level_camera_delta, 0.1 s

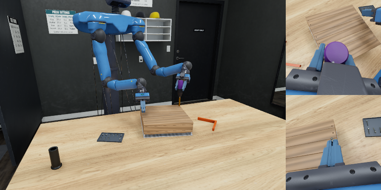R 0 424 1025, 7 64 -76, -100 2 -7, 2. L 267 322 1191, -37 64 -68, -87 1 49, 41. Base. Camera 1317, 0 30 95, 100 1 0

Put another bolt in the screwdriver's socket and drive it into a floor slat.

R538487523476498499501 L500504500500500500490 B500500500
